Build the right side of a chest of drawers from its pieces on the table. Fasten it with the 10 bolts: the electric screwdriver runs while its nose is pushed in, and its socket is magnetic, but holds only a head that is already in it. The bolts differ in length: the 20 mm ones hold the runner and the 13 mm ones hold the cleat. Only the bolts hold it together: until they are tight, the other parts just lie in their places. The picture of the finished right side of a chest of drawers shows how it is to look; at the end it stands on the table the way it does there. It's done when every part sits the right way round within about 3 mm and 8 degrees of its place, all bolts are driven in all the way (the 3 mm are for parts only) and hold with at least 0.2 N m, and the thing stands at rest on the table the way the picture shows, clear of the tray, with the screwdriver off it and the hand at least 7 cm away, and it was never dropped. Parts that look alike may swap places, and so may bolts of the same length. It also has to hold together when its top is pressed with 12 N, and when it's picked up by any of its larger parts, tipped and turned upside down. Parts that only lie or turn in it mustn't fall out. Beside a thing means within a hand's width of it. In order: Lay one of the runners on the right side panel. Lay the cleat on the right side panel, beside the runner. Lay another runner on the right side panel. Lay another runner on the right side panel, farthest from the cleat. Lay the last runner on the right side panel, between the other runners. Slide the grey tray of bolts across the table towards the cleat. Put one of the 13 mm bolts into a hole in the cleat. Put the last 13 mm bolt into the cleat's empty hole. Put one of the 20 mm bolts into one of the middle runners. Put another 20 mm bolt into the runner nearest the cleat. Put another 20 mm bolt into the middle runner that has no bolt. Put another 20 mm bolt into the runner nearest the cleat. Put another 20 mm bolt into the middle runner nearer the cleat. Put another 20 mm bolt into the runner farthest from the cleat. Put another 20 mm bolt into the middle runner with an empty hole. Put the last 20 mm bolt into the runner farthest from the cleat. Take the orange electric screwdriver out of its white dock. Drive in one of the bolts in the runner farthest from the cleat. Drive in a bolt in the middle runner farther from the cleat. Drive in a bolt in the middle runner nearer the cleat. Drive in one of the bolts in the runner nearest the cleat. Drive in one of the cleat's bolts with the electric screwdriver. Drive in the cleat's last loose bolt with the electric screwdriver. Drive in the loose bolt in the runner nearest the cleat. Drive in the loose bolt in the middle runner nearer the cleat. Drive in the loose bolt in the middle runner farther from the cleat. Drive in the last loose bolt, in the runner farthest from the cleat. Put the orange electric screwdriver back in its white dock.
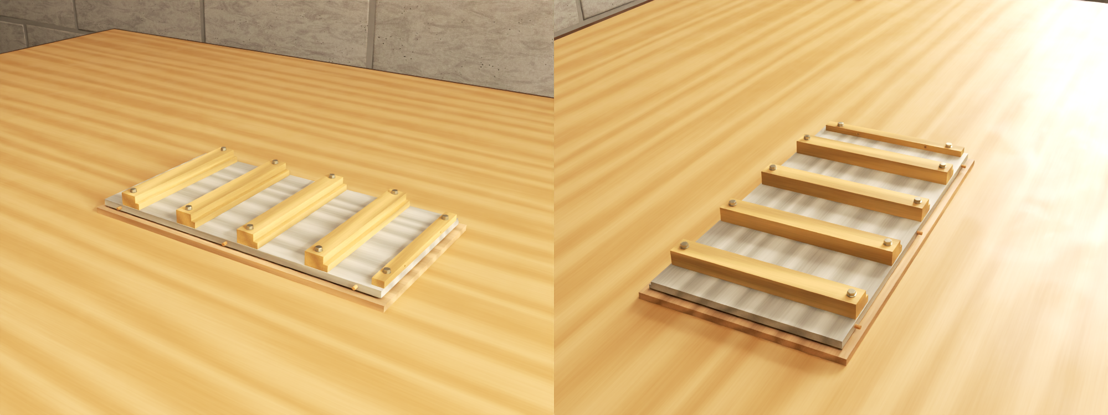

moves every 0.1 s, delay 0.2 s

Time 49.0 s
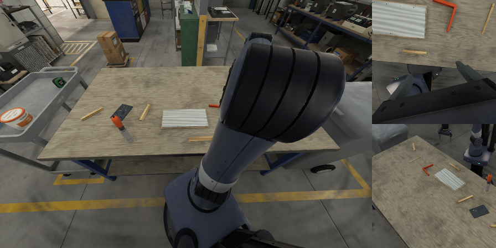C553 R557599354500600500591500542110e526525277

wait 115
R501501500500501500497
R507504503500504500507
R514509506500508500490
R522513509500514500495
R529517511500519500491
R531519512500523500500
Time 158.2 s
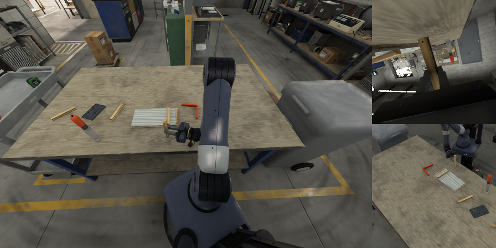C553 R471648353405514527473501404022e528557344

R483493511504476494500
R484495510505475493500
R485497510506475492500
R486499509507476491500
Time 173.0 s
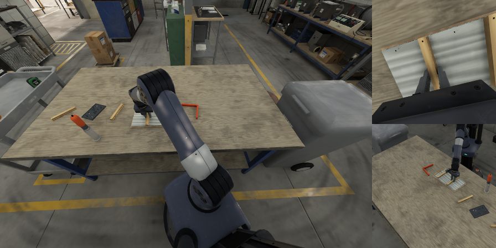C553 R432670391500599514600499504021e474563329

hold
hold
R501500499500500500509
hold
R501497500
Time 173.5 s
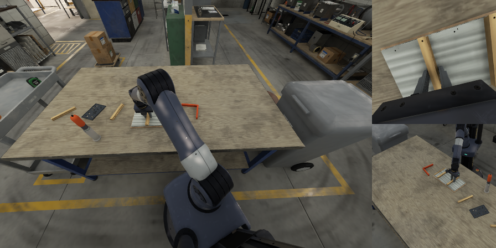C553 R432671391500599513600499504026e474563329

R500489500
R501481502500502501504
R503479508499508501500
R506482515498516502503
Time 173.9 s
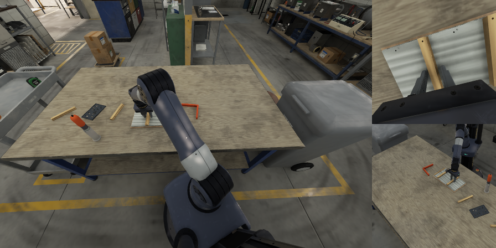C553 R432669391501599513600499504035e475563328

R507487520496522502500
R507491521496526502503
R506495520496527502500
R506496520496527502503
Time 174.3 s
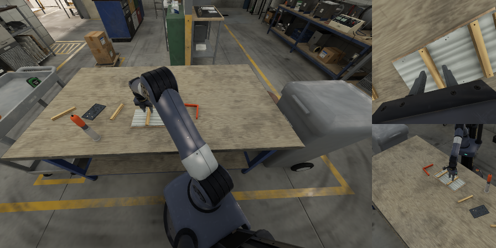C553 R433661396501600509599501483042e477563330

R506497521496525502500
R505498519496522502500
R505499516497517501500
R504499512498511501500
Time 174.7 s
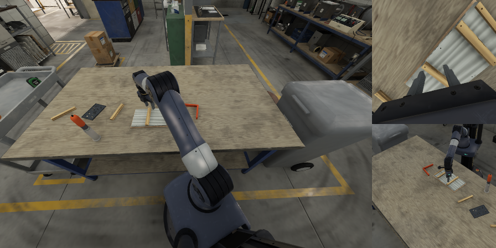C553 R436660405500600503584501446048e478570337

R502499506499505500500
R501499501500501500505
hold
hold
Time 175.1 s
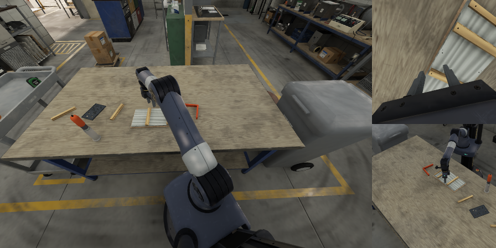C553 R437659411500600499573500432048e478576341

R501499500500500500497
hold
hold
hold
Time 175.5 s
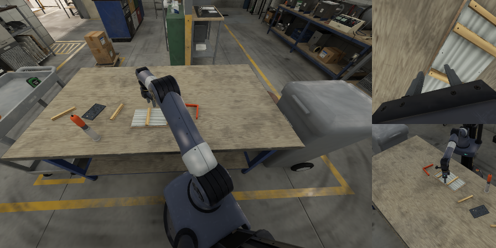C553 R437659411499600499573500432053e478576341

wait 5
B502504500
B504510500
B506517500
B509522500
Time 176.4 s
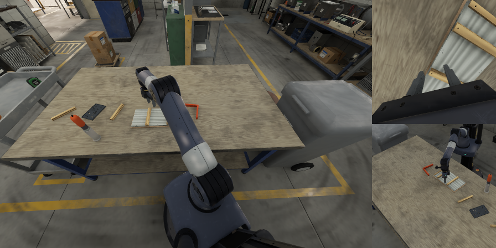C553 R437659411499600499573500432050e478576341

B511528500
B514534500
B516540499
B518544499
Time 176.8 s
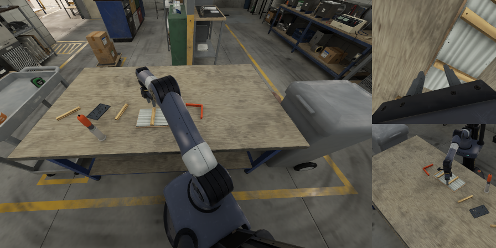C553 R435661410499600499574500433050e478578341

B519548500
B521553500
B522556500
B524560500
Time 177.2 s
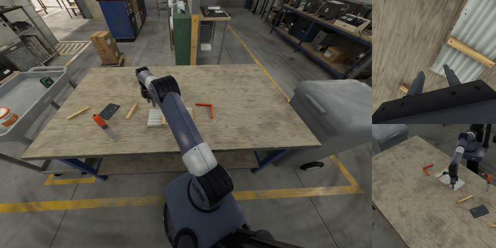C553 R439655411499600499575500434050e482572343

B525561500
B526564499
B526566499
R501499499 B527568500
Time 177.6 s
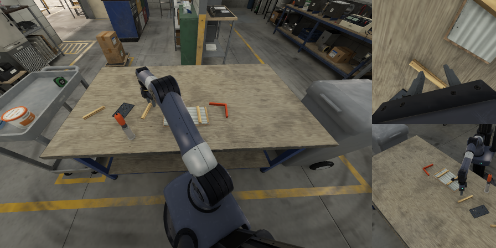C553 R429655415499600499574500432050e471572346

B528569500
B528569499
B527566499
B526566500
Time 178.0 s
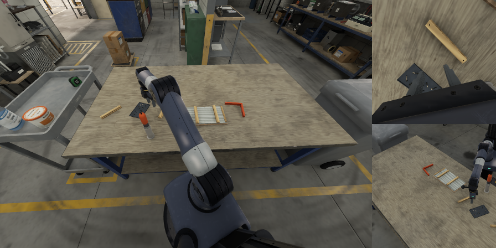C553 R434656416499600499574500432050e476573347

B525563500
B524561500
B524559500
B523556499
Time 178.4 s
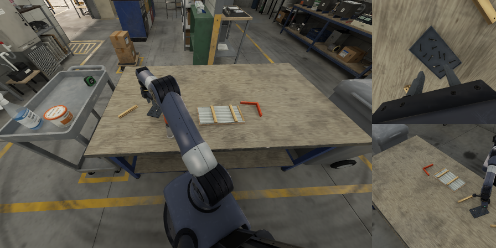C553 R437658410500600499574500433050e479575341

B521551499
B519548500
B517543500
B515538500
